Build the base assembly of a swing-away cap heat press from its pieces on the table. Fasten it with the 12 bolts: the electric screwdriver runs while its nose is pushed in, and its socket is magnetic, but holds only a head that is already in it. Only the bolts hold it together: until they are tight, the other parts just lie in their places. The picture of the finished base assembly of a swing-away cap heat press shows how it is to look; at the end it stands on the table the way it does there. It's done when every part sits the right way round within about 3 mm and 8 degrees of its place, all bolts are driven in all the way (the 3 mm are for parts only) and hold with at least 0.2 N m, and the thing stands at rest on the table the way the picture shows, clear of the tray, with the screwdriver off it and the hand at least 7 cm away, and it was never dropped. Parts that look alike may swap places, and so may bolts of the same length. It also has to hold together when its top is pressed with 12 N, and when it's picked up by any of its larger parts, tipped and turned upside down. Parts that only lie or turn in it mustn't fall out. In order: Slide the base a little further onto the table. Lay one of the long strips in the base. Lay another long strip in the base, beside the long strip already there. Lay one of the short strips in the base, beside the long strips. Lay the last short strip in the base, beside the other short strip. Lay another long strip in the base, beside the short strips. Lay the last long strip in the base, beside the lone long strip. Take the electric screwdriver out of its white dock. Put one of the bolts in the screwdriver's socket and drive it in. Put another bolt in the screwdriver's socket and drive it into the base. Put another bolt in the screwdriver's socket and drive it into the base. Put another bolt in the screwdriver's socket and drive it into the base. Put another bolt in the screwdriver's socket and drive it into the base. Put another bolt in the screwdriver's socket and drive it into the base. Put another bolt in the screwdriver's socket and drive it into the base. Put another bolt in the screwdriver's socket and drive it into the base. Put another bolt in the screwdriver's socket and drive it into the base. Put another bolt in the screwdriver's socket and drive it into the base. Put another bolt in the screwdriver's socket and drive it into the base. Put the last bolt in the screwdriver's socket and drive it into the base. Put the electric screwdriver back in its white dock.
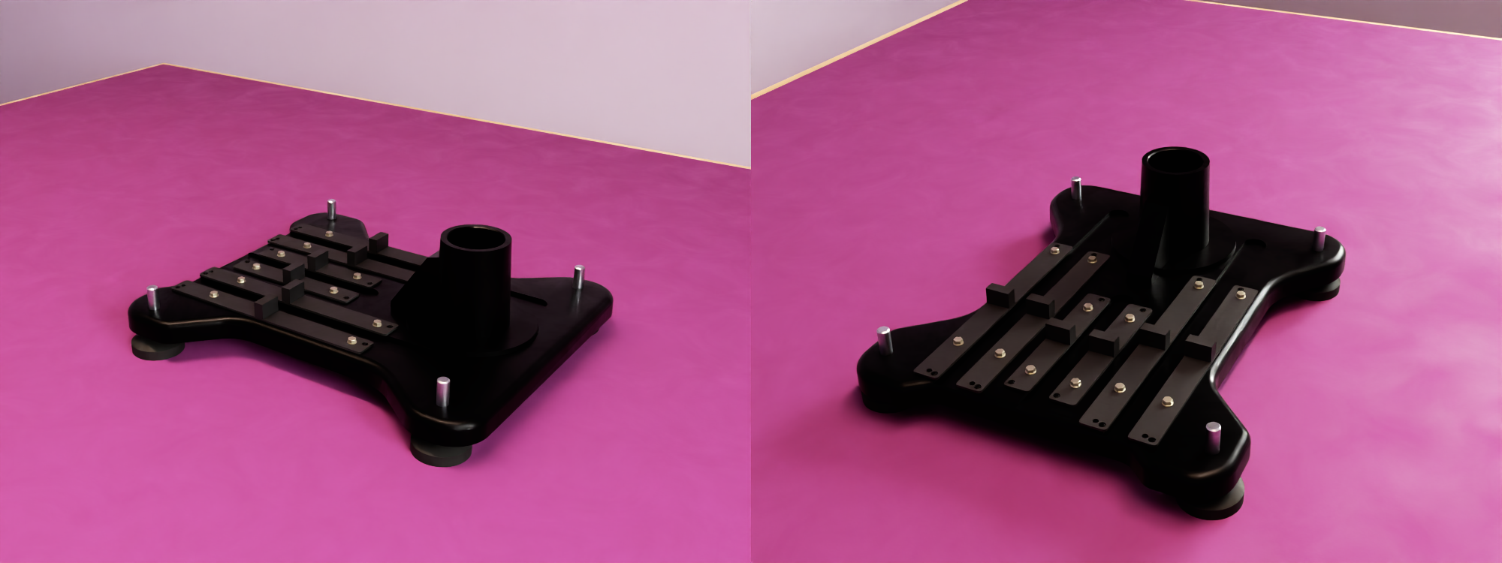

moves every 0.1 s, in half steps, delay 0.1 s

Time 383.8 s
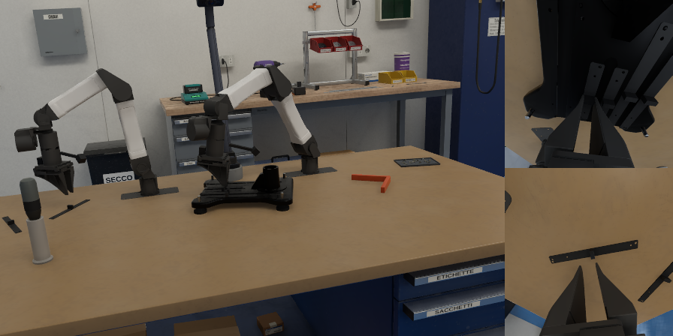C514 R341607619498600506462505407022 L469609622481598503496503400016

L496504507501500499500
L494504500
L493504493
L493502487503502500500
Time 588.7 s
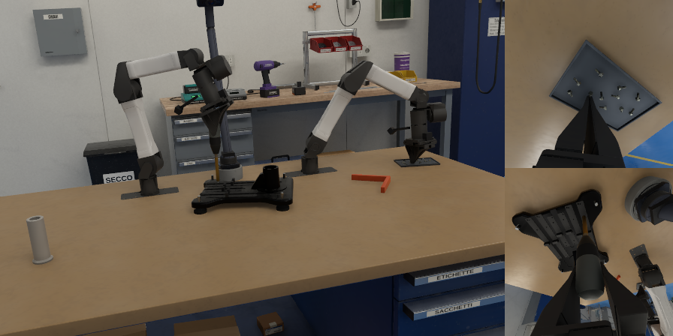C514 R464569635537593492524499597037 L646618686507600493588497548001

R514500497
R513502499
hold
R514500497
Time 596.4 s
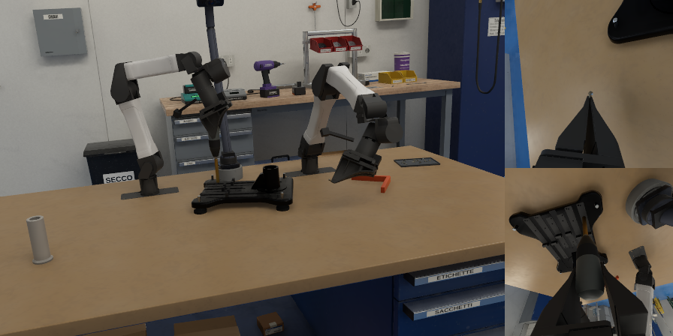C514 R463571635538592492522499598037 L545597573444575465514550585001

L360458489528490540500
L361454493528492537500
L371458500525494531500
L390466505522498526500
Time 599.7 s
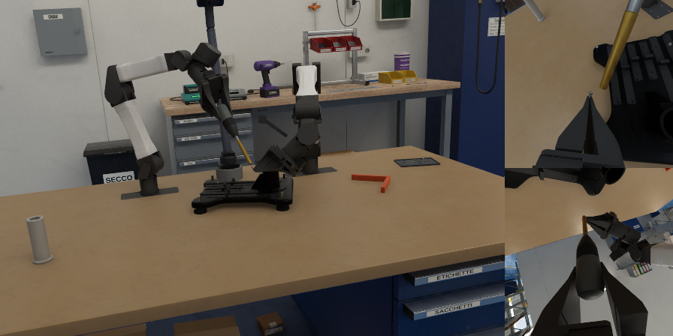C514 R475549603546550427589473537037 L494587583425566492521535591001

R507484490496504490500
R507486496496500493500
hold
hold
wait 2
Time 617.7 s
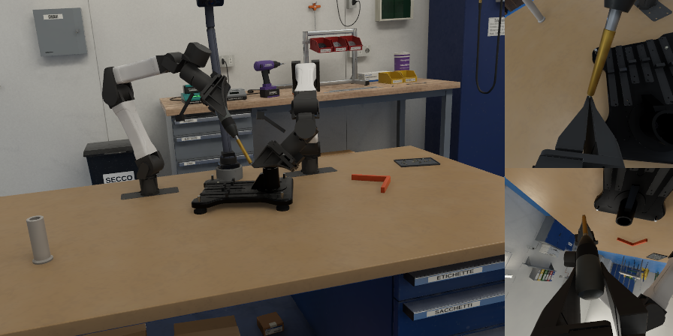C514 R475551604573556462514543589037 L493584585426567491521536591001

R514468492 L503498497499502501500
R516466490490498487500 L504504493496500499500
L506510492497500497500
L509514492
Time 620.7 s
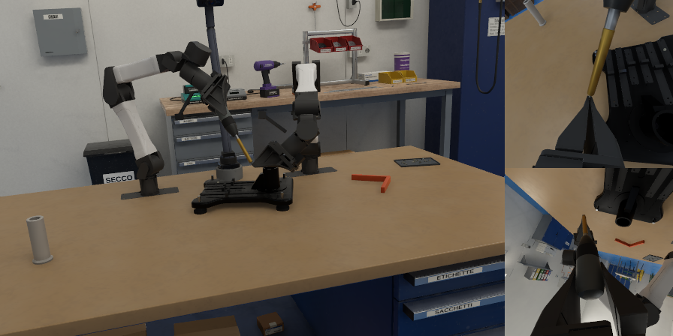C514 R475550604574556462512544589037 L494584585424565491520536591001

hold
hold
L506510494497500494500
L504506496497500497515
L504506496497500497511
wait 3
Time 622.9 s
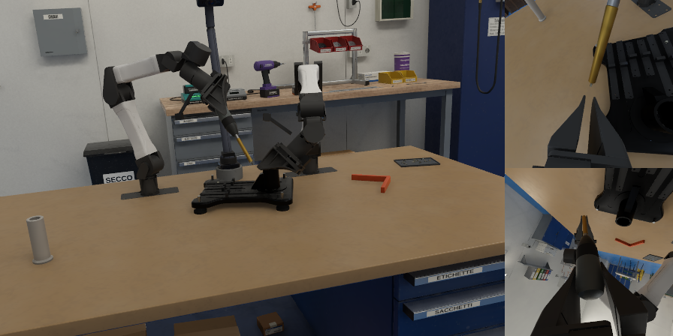C514 R475550604574556462512544589037 L498586583425566491521536591012

hold
hold
hold
hold
hold
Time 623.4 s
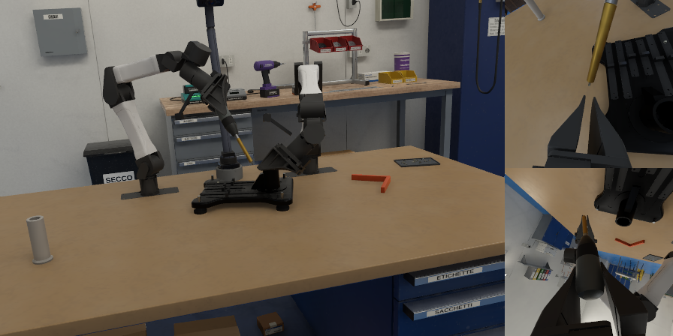C514 R475550604574556462512544589037 L498586584425566491520535591012

hold
hold
hold
hold
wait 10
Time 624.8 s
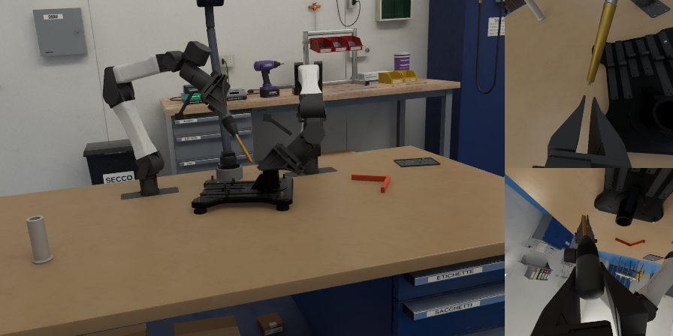C514 R475550604574556462513544589037 L498586584425566491520535591012

hold
hold
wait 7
R513476496494500491500 L500500497
R510486507506504497500 L509512492499500499500
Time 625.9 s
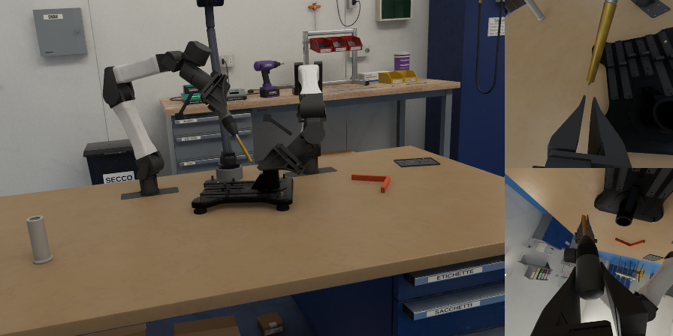C514 R475550604574556462512544589037 L498586584425566491520535591012

R508496523518506504500 L526528483499496496500
R511504537534512512500 L553540471504486490500
R515506547544514519500 L582546458510476485500
R522502554548518523500 L606544451511468480500
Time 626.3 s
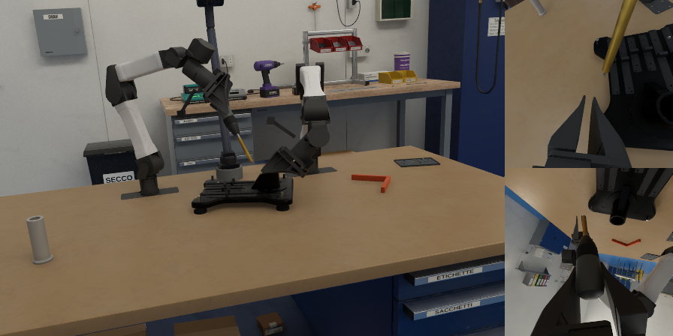C514 R478550608570564467512535593037 L504590580427568489516533593012

R529502561551520526500 L625540450513462479500
R535510570552522530500 L635534457516458479500
R536522577552524533500 L639530461516458482500
R536538582549524536500 L642524467517458483500
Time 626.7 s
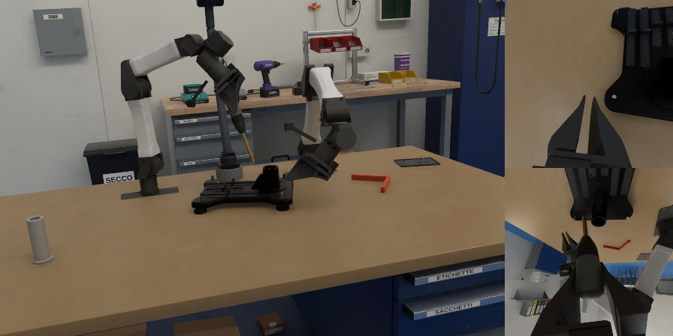C514 R486550617558579480516513598037 L525595572437575477498528596012

R535550581544522536500 L640520474517458483500
R536556577537520531500 L637522483519458485500
R539554565527514524500 L636526493519458485500
R542546548515508513500 L637528500520458486500
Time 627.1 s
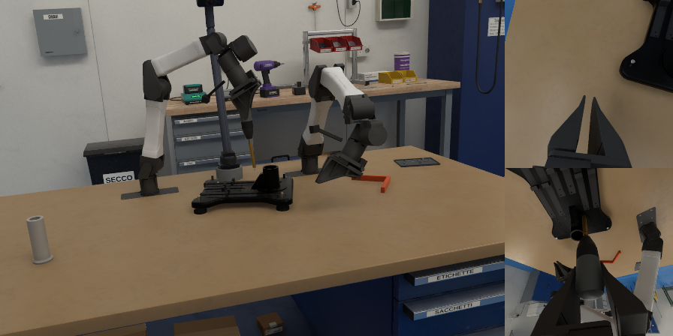C514 R492558627544589490521501598037 L543597569447579471482523596012

R542536529507504504500 L643526505520458486496
R531526514501502501500 L646522508518458487500
R523516506 L647520515518460487500
R517508500499500496500 L644520527520460489500
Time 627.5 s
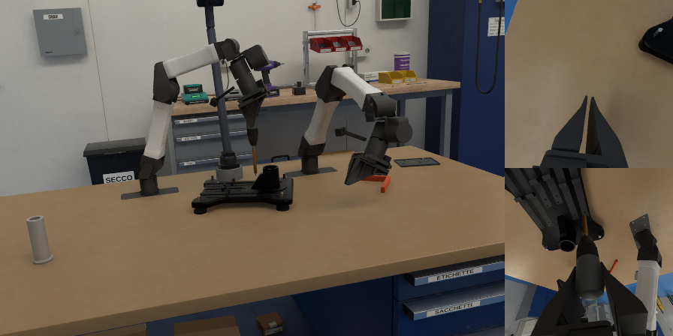C514 R496563631539592493522499598037 L568599569459585465462519590007

L641522535520460489500
L637524542521460490500
R511494497 L635524546521460490500
R511494497 L633520552521460490500
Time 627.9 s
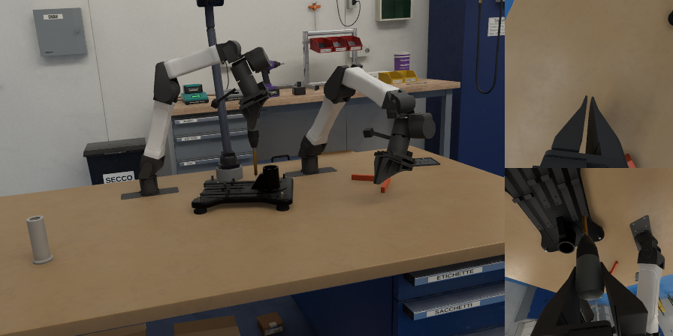C514 R496564631539592493521499598037 L586601573469588465447515584007

L628518559521460493500
L624520569521460493500
L620522576523458495500
L615522583523460495500
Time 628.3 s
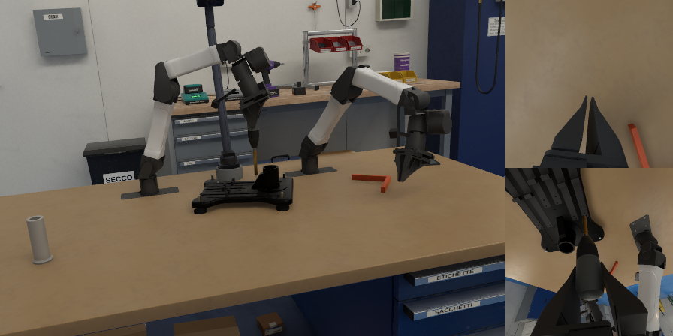C514 R496564631539592493521499598037 L606603582480592466432511573007

L614520587520460494500
L610522591520460494500
L605524596521460496500
L603524598521460496500
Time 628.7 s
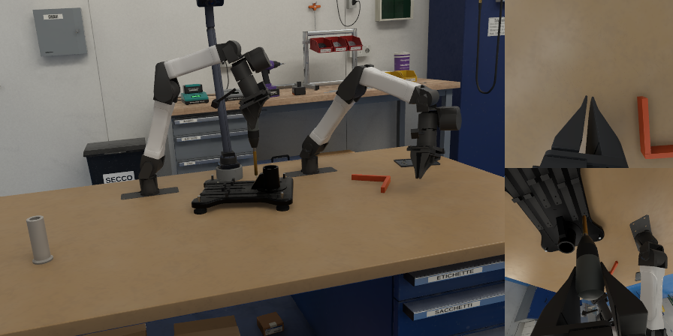C514 R496564631539592493521499598037 L623605594488595470419508559007

L601522603521460496500
L595520605520460497500
L591518610520460497500
L583518615521460499500
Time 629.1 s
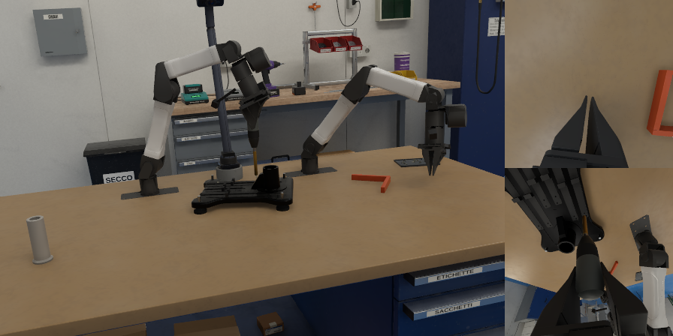C514 R496564631539592493521499598037 L638607609496597476410506542007

L578518619520460500500
L574518624520460500500
L570518628521462502500
L563514629521462502500
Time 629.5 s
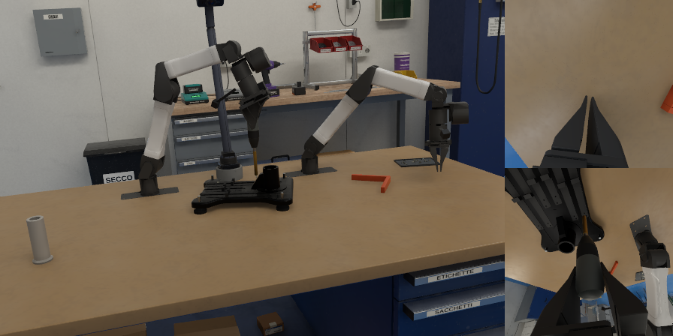C514 R496564631539592493521499598037 L650609626501599484403505524007

L557514632521462502500
L550516633520462503500
L546520635520462503500
L540518637518462504500
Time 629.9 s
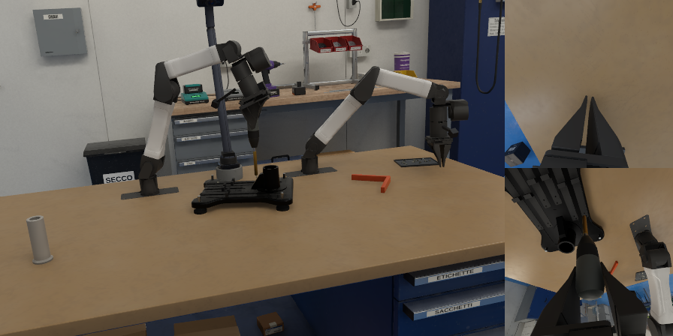C514 R496564631539592493521499598037 L660611648503600493400503504007

L534516640518462504500
L527510642518462504500
L522508642520462506500
L513506639520462506500
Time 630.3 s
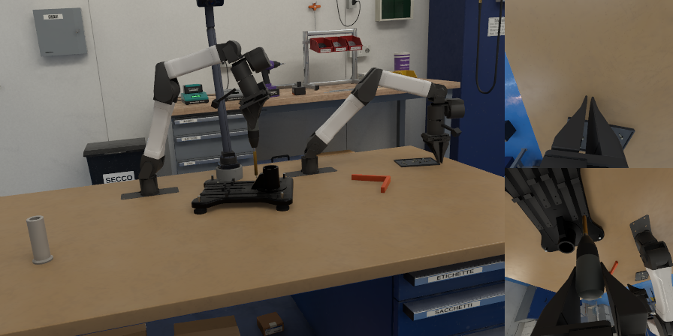C514 R496564631539592493521499598037 L665612666503600500401503487007

L506506632518464507500
L499504624517466506500
L498506612513470504500
L498510595510476501500
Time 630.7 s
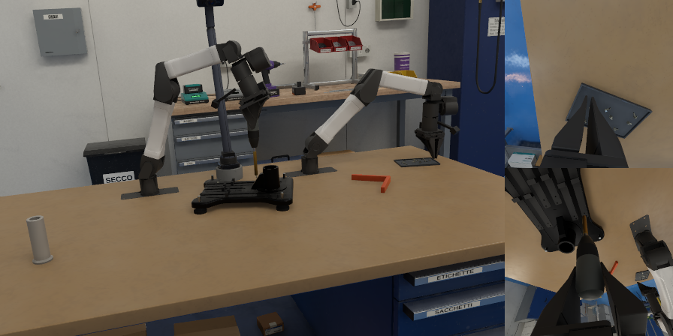C514 R496564631539592493521499598037 L667612685501600508404503471007

L498514572507482501500
L498516547504488501500
L500516525
hold
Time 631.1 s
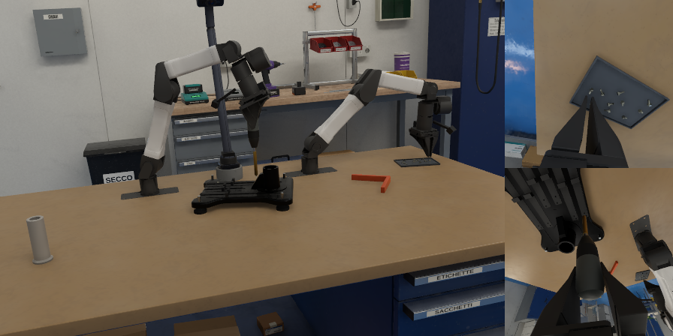C514 R496564631539592493521499598037 L666614694500600510407503464007

hold
hold
hold
hold
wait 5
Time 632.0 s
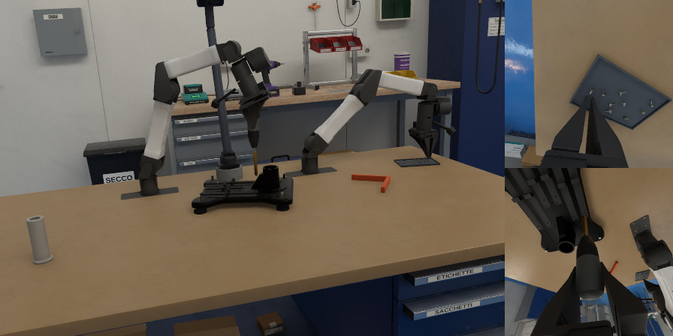C514 R496564631539592493521499598037 L666614694500600510407503464007

hold
hold
hold
hold
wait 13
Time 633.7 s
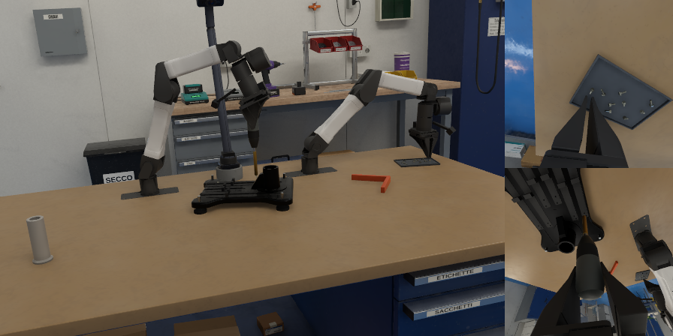C514 R496564631539592493521499598037 L666614694500600510407503464007

hold
hold
hold
hold
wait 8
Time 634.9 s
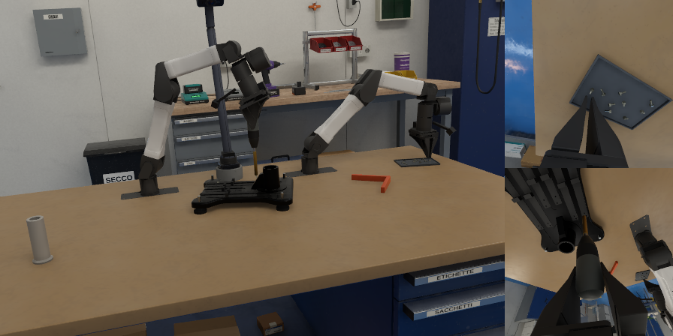C514 R496564631539592493521499598037 L666614694500600510407503464007

hold
hold
hold
hold
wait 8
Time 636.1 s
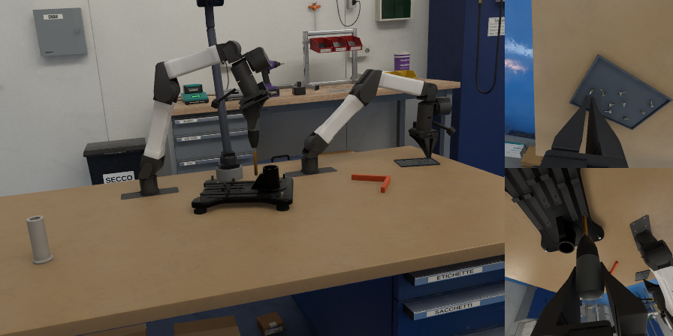C514 R496564631539592493521499598037 L666614694500600510407503464007

hold
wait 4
L504506501500500497500
R511498500 L506508500
R511502500499498496500 L504512499
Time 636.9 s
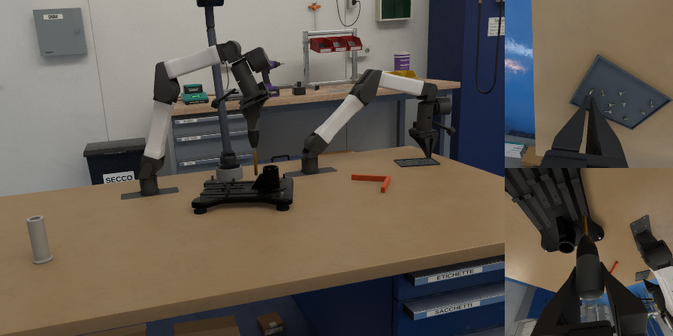C514 R496564631539592493521499598037 L666615694499600510407503464007

R511506500 L506510500
R511508500 L506510503
R513508502499500496500 L504508501
R514502500 L503508500501500499500
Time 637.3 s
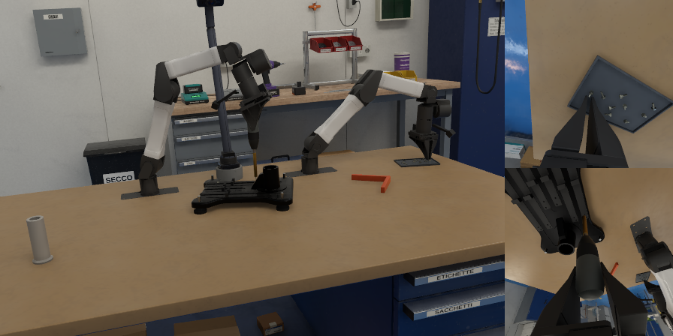C514 R496566631537593493521499598037 L666616694500600510407503464007

R516498499 L501508501500500500500
L501504501
hold
R511498497
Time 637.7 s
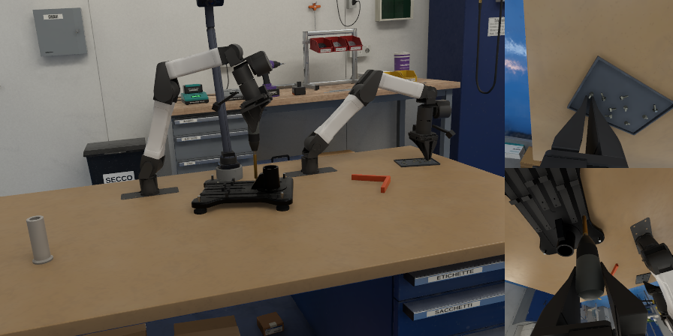C514 R496567632537592493521499598037 L666617694500600510407503464007

hold
R514498497
hold
hold
